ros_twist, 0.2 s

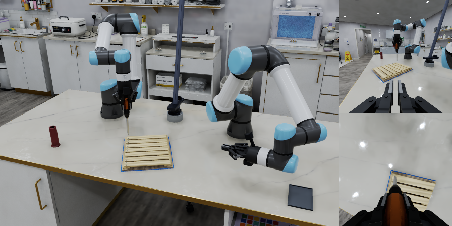R 347 -154 211, 1 2 -100, -62 79 1, 30. L 519 431 155, -26 -97 -5, -97 26 0, 8. Camera 1807 642 905, -85 -32 -41, -34 94 -2

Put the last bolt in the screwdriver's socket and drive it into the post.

right_twist: {linear: {x: -0.005, y: -0.003, z: -0.025}, angular: {x: 0.00, y: 0.00, z: 0.00}}
right_gripper: {position: 0.021}
left_twist: {linear: {x: 0.000, y: 0.000, z: 0.000}, angular: {x: 0.00, y: 0.00, z: 0.00}}
left_gripper: {position: 0.008}
